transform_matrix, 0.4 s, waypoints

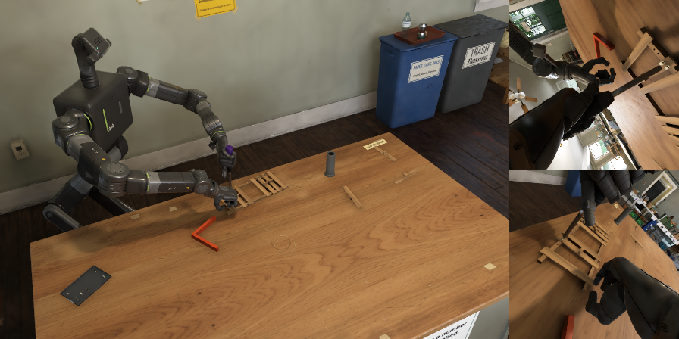R 594 -136 801, 0 0 -100, 66 75 0, 4, tips 18 34 106, 18 60 108, 7 44 74, -10 40 66, -21 39 59. L 623 -9 929, 93 -13 -35, 19 97 13, 0, tips 64 -96 79, 21 -30 75, 5 -27 64, -11 -26 61, -29 -45 74. Base. Camera 1119 -1407 2001, -24 77 -59, 96 27 -5
right matrix: -0.751 0.661 -0.003 0.594 0.661 0.751 0.002 -0.136 0.004 -0.001 -1.000 0.801; gripper: 0.004; thumb: 0.018 0.034 0.106; index: 0.018 0.060 0.108; middle: 0.007 0.044 0.074; ring: -0.010 0.040 0.066; little: -0.021 0.039 0.059
left matrix: -0.326 0.190 0.926 0.623 0.190 0.973 -0.133 -0.009 -0.926 0.133 -0.353 0.929; gripper: 0.000; thumb: 0.064 -0.096 0.079; index: 0.021 -0.030 0.075; middle: 0.005 -0.027 0.064; ring: -0.011 -0.026 0.061; little: -0.029 -0.045 0.074
base: 0.000 0.000 0.000

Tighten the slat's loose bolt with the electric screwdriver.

right matrix: -0.754 0.657 0.000 0.594 0.657 0.754 0.005 -0.136 0.004 0.003 -1.000 0.800
left matrix: -0.257 0.183 0.949 0.609 0.110 0.981 -0.160 -0.002 -0.960 0.063 -0.273 0.936; thumb: 0.064 -0.096 0.080; index: 0.021 -0.030 0.072; middle: 0.005 -0.029 0.062; ring: -0.011 -0.027 0.058
